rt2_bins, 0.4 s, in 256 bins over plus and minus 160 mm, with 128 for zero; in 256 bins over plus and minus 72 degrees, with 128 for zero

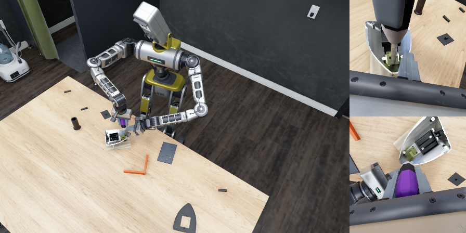R 487 -57 942, -1 1 -100, 17 -98 -1, 32. L 457 -57 851, 23 -84 -49, -97 -26 0, 0. Base. Camera 1345 524 2222, -62 -19 -76, -35 94 5

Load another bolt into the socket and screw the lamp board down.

0 128 128 126 128 128 128 206 128 128 128 128 128 128 251 128 128 128
